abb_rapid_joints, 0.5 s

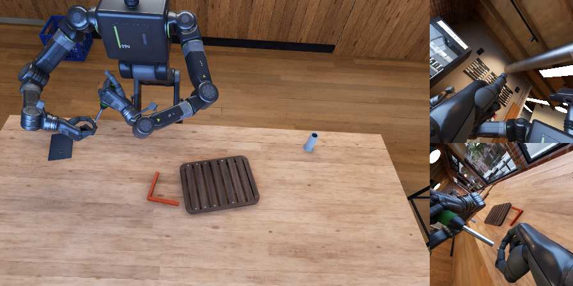R joints 45 42 -39 86 120 -74 21, 439 -109 964, -65 72 -25, 76 60 -26, 0, tips 18 40 106, 19 53 107, 6 45 63, -10 43 56, -22 41 51. L joints 64 20 -64 77 1 77 155, 374 -23 1156, -93 -31 21, -37 71 -60, 0, tips 65 -95 79, 22 -34 67, 5 -31 64, -11 -27 59, -28 -39 73. Torso joints 282. Base. Camera 1212 330 1881, -61 3 -79, -2 100 6
T_ROB_R: MoveAbsJ [45.4,41.8,-39.4,86.3,120.0,-73.5,21.4], vmax, fine, tool0;
T_ROB_R: g_MoveTo 0.0;
T_ROB_R: Set_thumb [18.3,40.4,105.5];
T_ROB_R: Set_index [19.3,53.1,107.0];
T_ROB_R: Set_middle [6.4,44.9,62.5];
T_ROB_R: Set_ring [-9.8,43.2,55.7];
T_ROB_R: Set_little [-21.6,41.4,50.7];
T_ROB_L: MoveAbsJ [63.6,19.8,-64.0,76.9,0.8,76.8,155.2], vmax, fine, tool0;
T_ROB_L: g_MoveTo 0.0;
T_ROB_L: Set_thumb [65.1,-94.6,79.3];
T_ROB_L: Set_index [22.1,-33.9,67.1];
T_ROB_L: Set_middle [5.2,-30.8,64.3];
T_ROB_L: Set_ring [-11.2,-27.3,58.7];
T_ROB_L: Set_little [-27.5,-38.8,72.6];
Set_torso [282.1];
Set_base [0.0,0.0,0.0];

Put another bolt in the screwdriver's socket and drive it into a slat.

T_ROB_R: MoveAbsJ [51.2,37.3,-42.2,78.3,121.5,-83.1,21.4], vmax, fine, tool0;
T_ROB_R: g_MoveTo 0.6;
T_ROB_R: Set_thumb [19.1,45.1,103.2];
T_ROB_R: Set_index [20.1,48.5,104.5];
T_ROB_R: Set_ring [-10.0,43.5,55.5];
T_ROB_R: Set_little [-21.1,41.2,50.9];
T_ROB_L: MoveAbsJ [63.7,19.8,-63.9,76.8,0.6,76.9,155.1], vmax, fine, tool0;
T_ROB_L: Set_thumb [64.0,-95.2,79.3];
T_ROB_L: Set_index [22.5,-36.2,61.9];
T_ROB_L: Set_middle [5.3,-34.5,58.7];
T_ROB_L: Set_ring [-11.8,-29.7,55.2];
T_ROB_L: Set_little [-27.6,-38.9,70.1];
Set_base [0.0,0.2,0.0];
